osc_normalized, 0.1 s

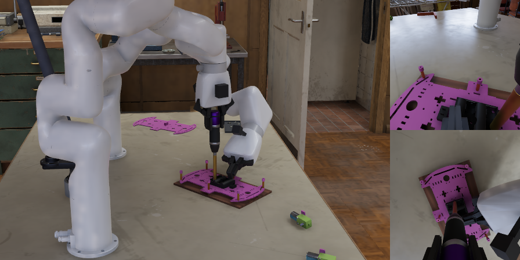R 399 12 212, 2 0 -100, 91 40 2, 31. L 454 -1 56, -47 -76 -45, -85 53 0, 0. Camera 208 -1636 709, 8 95 -30, 100 -8 0

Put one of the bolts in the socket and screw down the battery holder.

[-0.001, 0.000, -0.004, 0.000, 0.000, 0.000, 0.58, 0.000, 0.000, 0.000, 0.000, 0.000, 0.000, 1.00]
